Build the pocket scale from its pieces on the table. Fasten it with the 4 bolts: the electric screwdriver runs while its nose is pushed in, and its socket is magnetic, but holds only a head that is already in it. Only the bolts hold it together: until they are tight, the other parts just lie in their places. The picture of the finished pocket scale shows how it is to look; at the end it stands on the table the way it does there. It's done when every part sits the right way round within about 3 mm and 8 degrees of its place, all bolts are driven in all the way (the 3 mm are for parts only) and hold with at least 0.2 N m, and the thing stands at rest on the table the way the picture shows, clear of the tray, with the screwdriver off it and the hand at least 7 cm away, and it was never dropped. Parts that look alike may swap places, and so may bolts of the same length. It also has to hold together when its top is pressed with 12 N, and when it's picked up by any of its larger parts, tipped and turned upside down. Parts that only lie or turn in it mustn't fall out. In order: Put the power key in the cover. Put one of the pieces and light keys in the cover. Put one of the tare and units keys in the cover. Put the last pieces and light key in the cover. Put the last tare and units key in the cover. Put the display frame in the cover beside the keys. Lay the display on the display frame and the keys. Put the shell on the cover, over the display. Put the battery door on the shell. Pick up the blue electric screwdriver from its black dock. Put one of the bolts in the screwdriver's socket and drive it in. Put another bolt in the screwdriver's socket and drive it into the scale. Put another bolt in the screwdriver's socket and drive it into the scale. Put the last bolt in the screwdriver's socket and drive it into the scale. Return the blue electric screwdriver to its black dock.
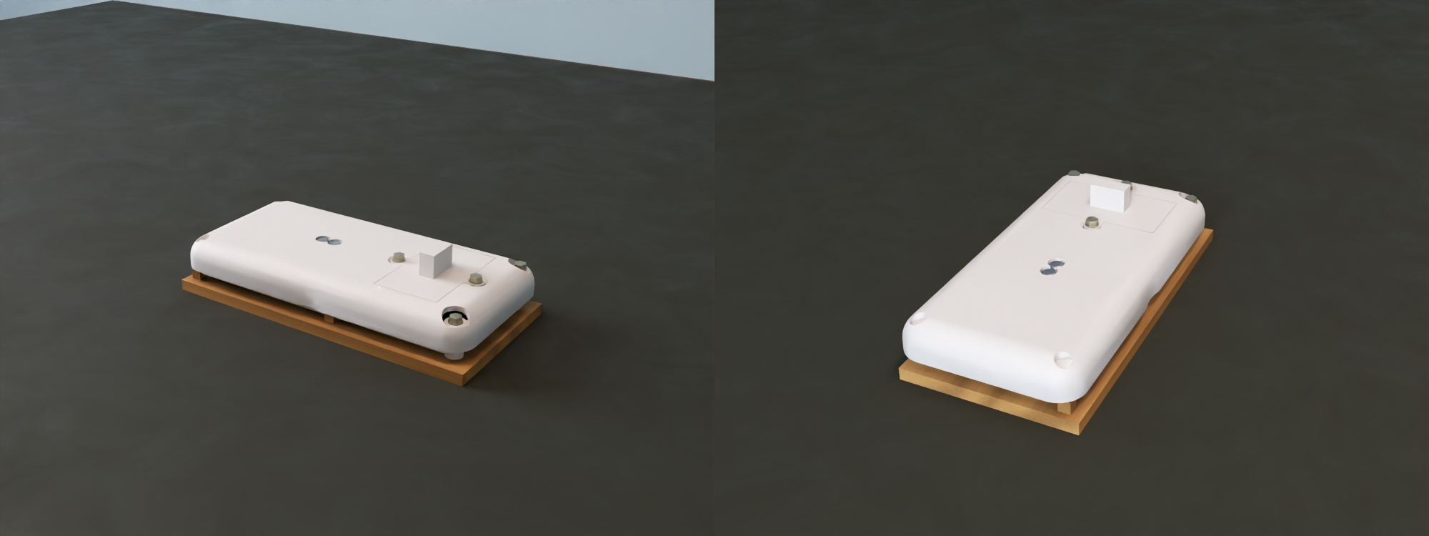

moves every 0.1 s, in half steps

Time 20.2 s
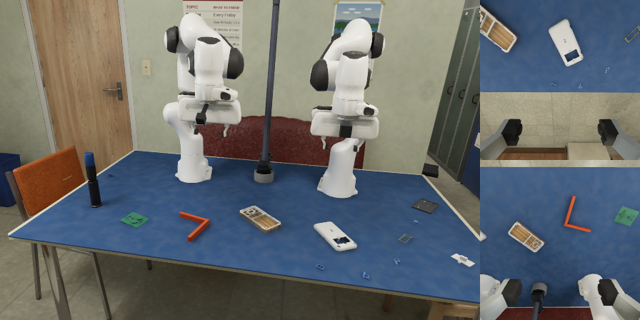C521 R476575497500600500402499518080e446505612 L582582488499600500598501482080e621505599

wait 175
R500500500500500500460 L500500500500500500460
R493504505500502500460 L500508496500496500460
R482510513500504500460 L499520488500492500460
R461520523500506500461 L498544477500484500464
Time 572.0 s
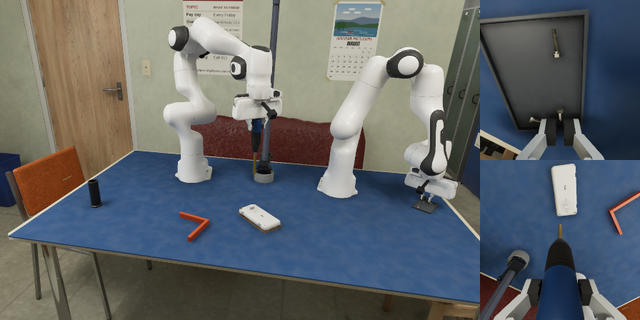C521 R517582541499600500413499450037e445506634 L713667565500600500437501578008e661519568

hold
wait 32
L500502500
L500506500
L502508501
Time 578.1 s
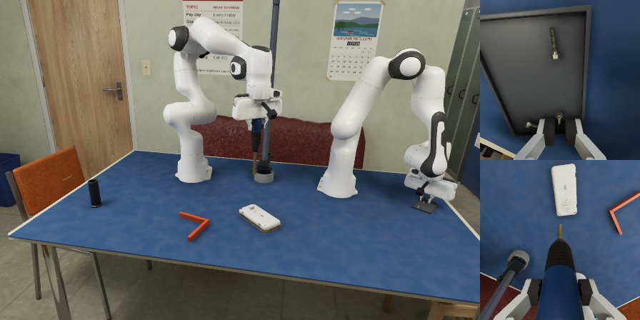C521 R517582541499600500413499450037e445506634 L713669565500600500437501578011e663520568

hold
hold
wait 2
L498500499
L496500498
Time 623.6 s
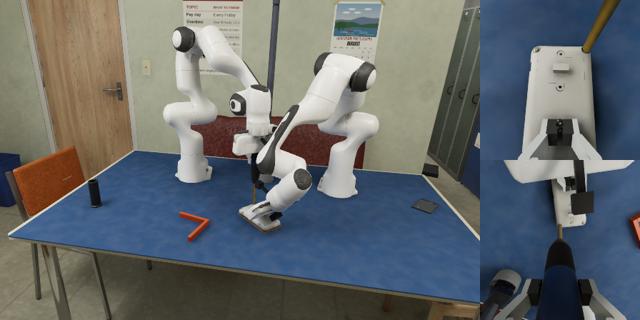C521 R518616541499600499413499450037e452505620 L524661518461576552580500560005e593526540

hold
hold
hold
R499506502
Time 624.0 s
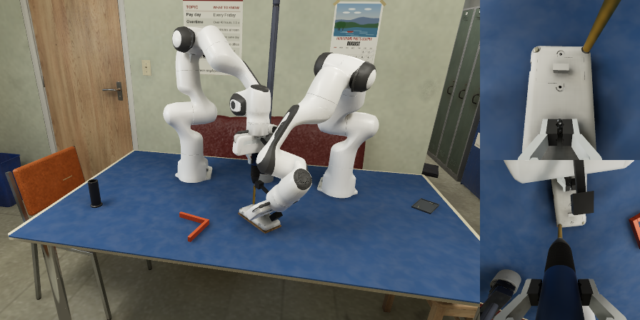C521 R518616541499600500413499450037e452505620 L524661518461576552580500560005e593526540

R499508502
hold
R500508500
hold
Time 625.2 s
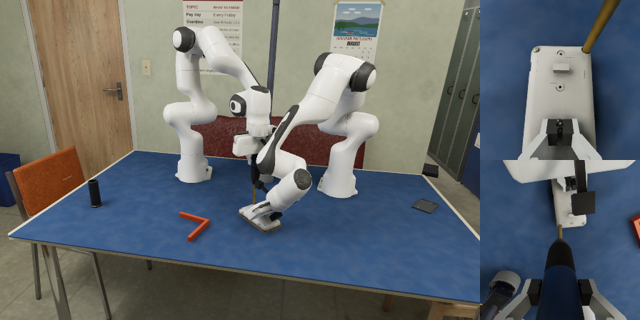C521 R518617541500600499413499450037e452505619 L524661518461576552580500560005e593526540

hold
hold
R499510502
hold
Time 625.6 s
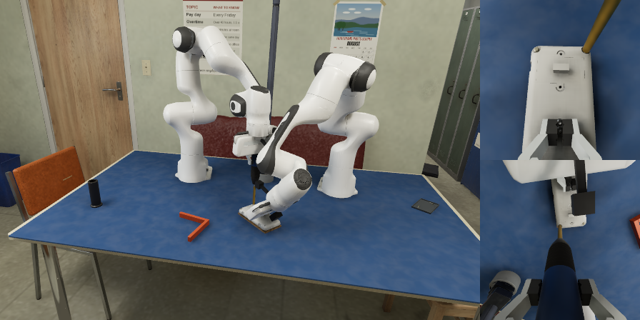C521 R518617541499600499413499450037e452505619 L524661518461576552580500560005e593526540

hold
R499510502
hold
hold
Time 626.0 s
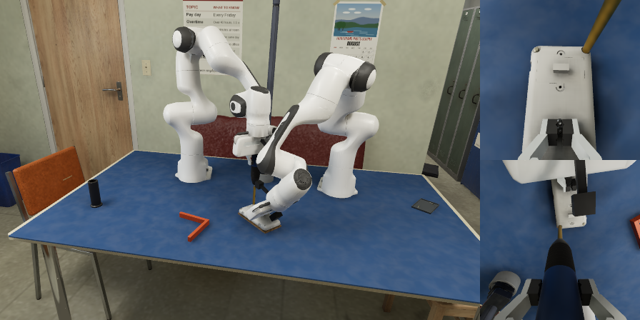C521 R518617541500600499413499450037e452505619 L524661518461576552580500560005e593526540

R499510502
hold
hold
R497510501
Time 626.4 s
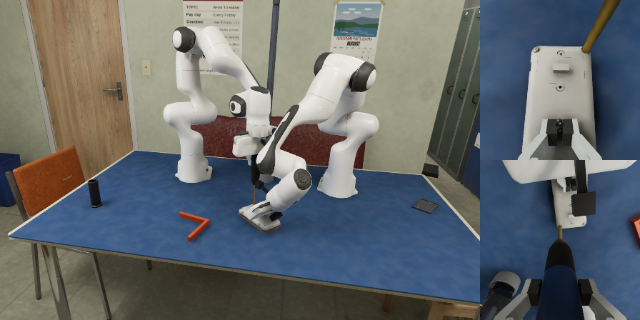C521 R518617541500600499413499450037e452505619 L524661518461576552580500560005e593526540

hold
hold
R499510502
hold
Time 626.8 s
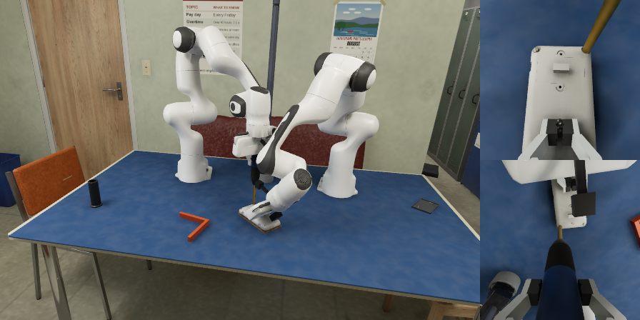C521 R518617541500600499413499450037e452505619 L524661518461576552580500560005e593526540

hold
hold
hold
R499510502
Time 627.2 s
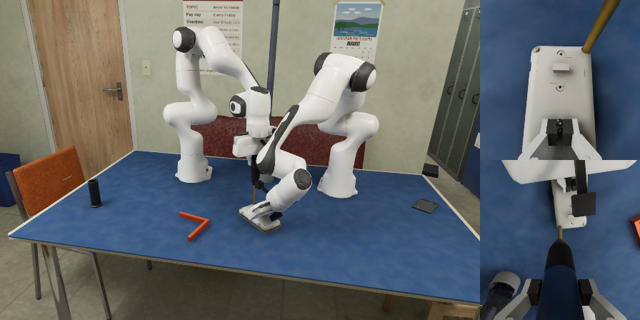C521 R518617541500600499413499450037e452505619 L524661518461576552580500560005e593526540

hold
hold
hold
hold
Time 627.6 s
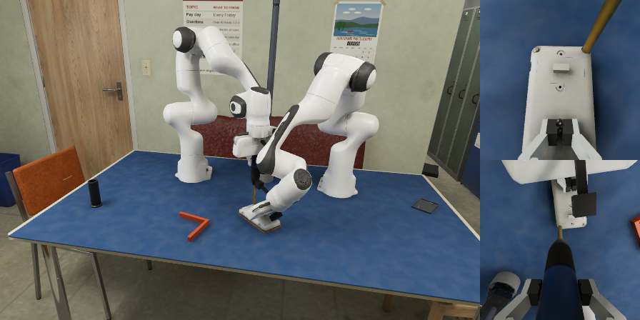C521 R518618541499600499413499450037e452505619 L524661518461576551580500560005e593526540

hold
hold
R498510504
hold
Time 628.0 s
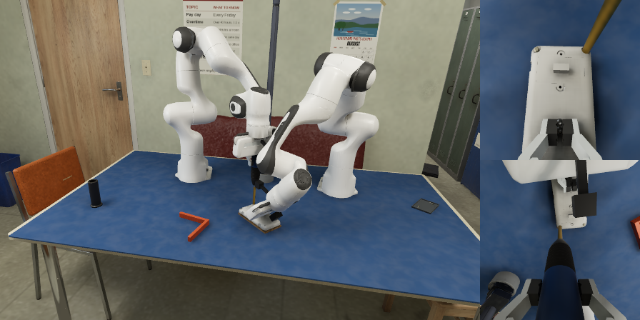C521 R518618541500600499414499449037e452505619 L524661518461576551580500560005e593526540

hold
R497510501
hold
hold
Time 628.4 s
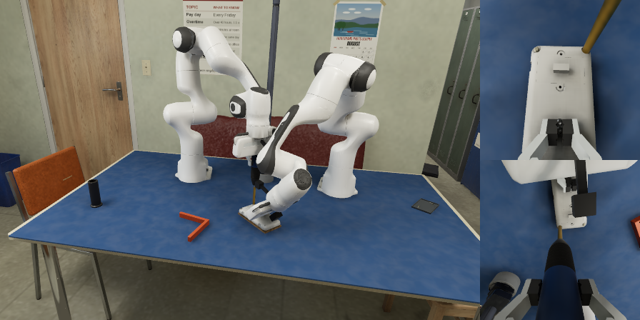C521 R518618541500600499413499450037e452505619 L524661518461576551580500560005e593526540

hold
hold
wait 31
R499508502
R499502502
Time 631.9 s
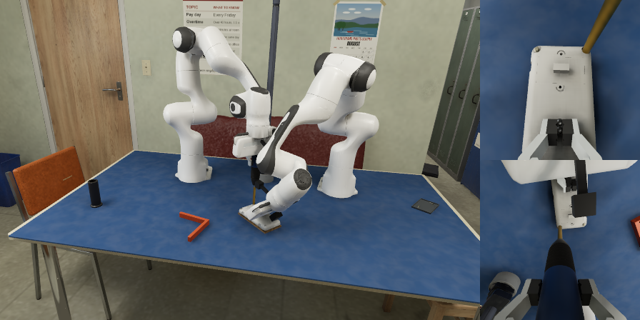C521 R518618541500600499413499450037e452505619 L524661518461576551580500560005e593526540

R499494502
R496488503
R497484501
R499470502
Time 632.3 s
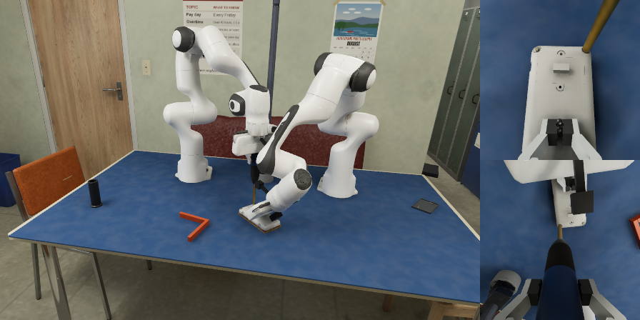C521 R518615541500600499413500450037e452505620 L524661518461576551580500560005e593526540

R502466501
R501472498
R498482499
hold
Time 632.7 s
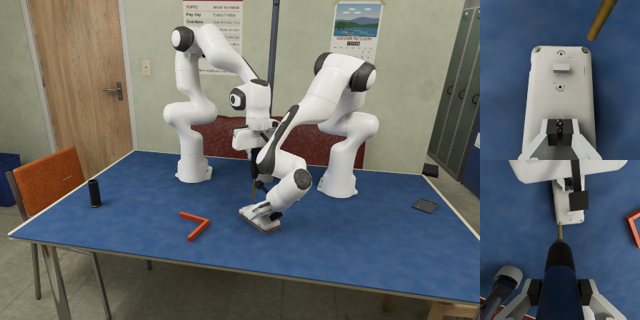C521 R518610541500600499413499450037e450505623 L524661518461576551580500560005e593526540

hold
hold
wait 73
R502494501 L501502503
R502482501 L504488502
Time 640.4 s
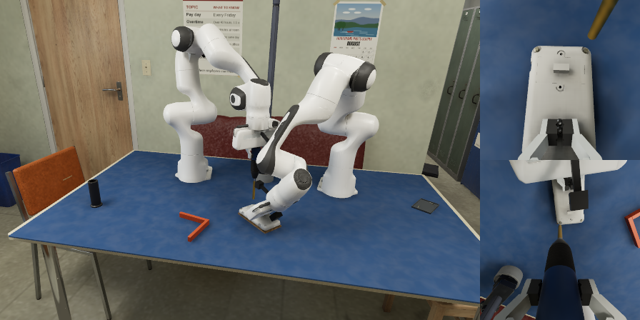C521 R518610541500600500413499450037e450505624 L524661518461576551580500561005e593526540

R501464498500496500500 L515476496498502499500
R493440492500486500500 L544476480493508501500
R485422486500476500500 L573486465490512502500
R480412478500470500500e486502531 L593494457488516501500
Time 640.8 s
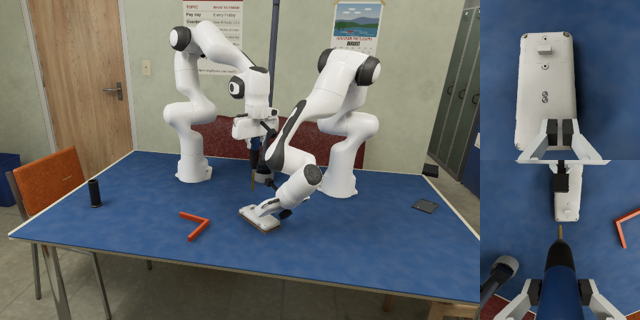C521 R516597539500600499420499440037e448505629 L535657513464579550583503555005e597522543

R480414478500468500500 L598498457487518503504
R481424479500472500500 L598498457487518503500
R486440484502478501500 L598498457488516501500
R490460488502484501500 L597498455487516500500
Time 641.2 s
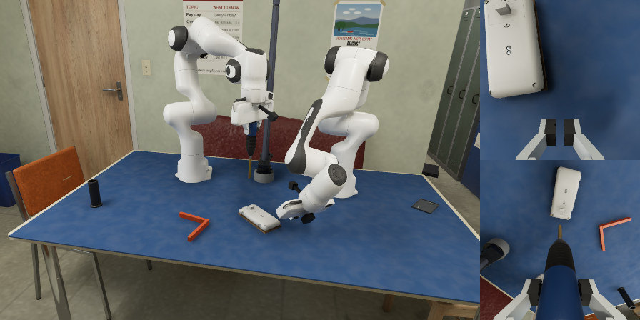C521 R512583535500600500433500426037e445505632 L556656504468583546589510544008e603520544

R496478491500492500500 L597500455487518500500
R497490496500496500500 L597500455488518501500
L597500455487516503500
R500498500 L598500457486516502500
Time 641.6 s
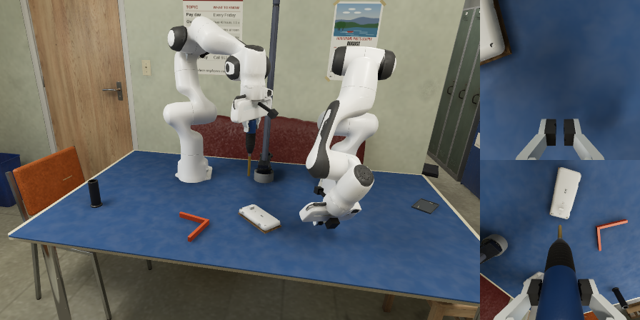C521 R512581535500600500436500424037e445505632 L576656494472586542594516531008e609519544

L599498458487516500500
L599498458487516500500
L599500458488516501500
L597500459487516503500
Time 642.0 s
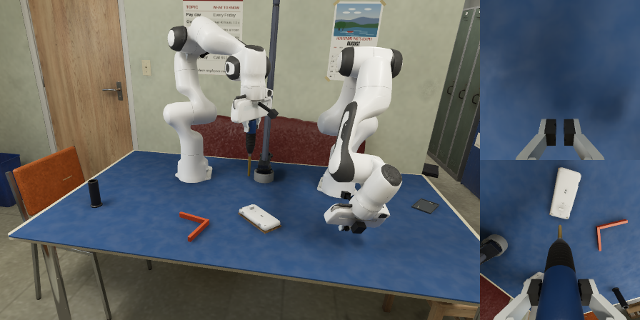C521 R512581535500600500435500424037e445505632 L597656485476590537597519517008e615519543

L598498457486516502500
L599496458487516500500
L603498460487518500500
L606500468487518500500
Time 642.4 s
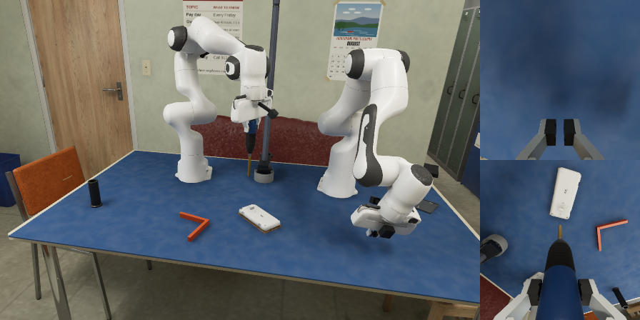C521 R512581535500600500435500424037e445505632 L618655476479593530598521502008e621520541

L606502486487518500500
L603502514487520500500
L595502539485522499500
L581498561486520497500
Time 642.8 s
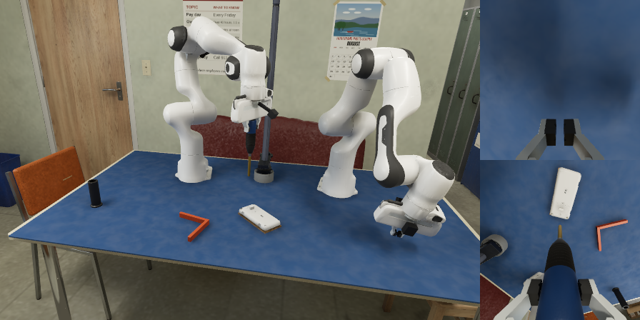C521 R512581535500600500435500424037e445505632 L639656480483596524597521485008e627519543

L570496578488518496500
L566496583491518495500
L565498584491518495500
L564498582491518495500
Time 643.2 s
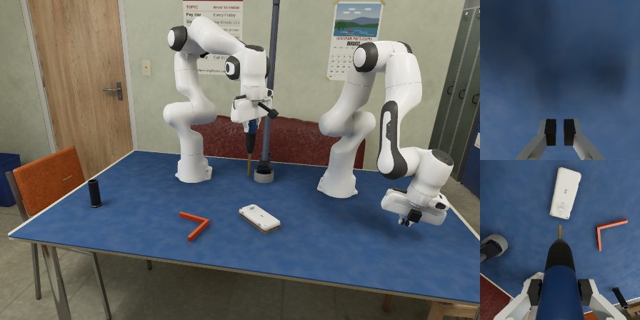C521 R512581535500600500435500424037e445505632 L654655497488598518594517470008e630514553

L564498582493518496500
L566498583492520498500
L569498584490518497500
L570502583491518495500
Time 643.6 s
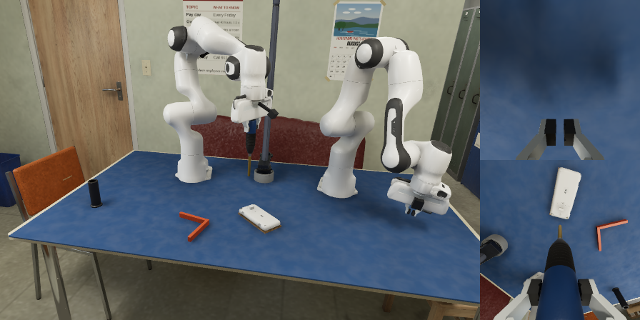C521 R512581535500600500435500424037e445505632 L668655514492599512589513456008e633510562

L567504581491518495500
L566506583493518496500
L566504583493518496500
L566504583491518495500
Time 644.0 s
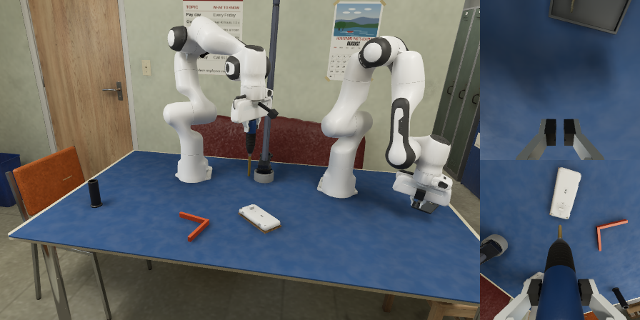C521 R512581535500600500435500424037e445505632 L682655532496600507582507443008e637509568

L566508583490518497500
L563520579493518496500
L556534571494516495500
L541540552496512496500
